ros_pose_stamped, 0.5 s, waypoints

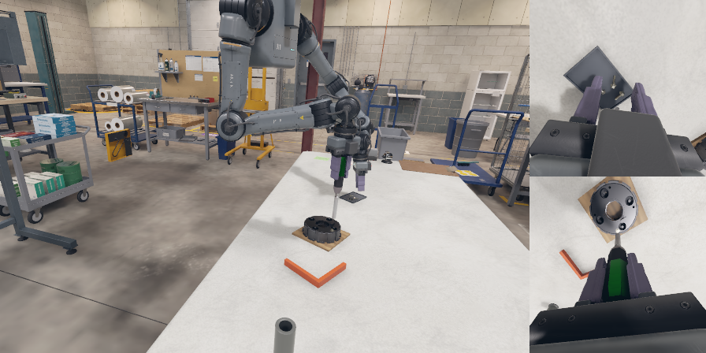R 372 -188 250, 0 0 -100, 60 80 0, 28. L 400 233 66, 15 -6 -99, 31 -95 10, 44. Base. Camera 525 -1080 549, -40 85 -34, 90 43 4
right_pose: {position: {x: 0.3716, y: -0.1876, z: 0.2499}, orientation: {x: 0.316, y: 0.949, z: 0.000, w: 0.001}}
right_gripper: {position: 0.0284}
left_pose: {position: {x: 0.3999, y: 0.2335, z: 0.0658}, orientation: {x: 0.984, y: 0.160, z: 0.070, w: 0.042}}
left_gripper: {position: 0.0443}
base: {forward: 0.0000, left: 0.0000, turn_left: 0.000}

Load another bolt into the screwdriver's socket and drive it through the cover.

right_pose: {position: {x: 0.3717, y: -0.1877, z: 0.2508}, orientation: {x: 0.316, y: 0.949, z: 0.000, w: 0.001}}
right_gripper: {position: 0.0003}
left_pose: {position: {x: 0.4008, y: 0.2334, z: 0.0279}, orientation: {x: 0.982, y: 0.168, z: 0.070, w: 0.041}}
left_gripper: {position: 0.0093}
base: {forward: 0.0000, left: 0.0001, turn_left: 0.000}
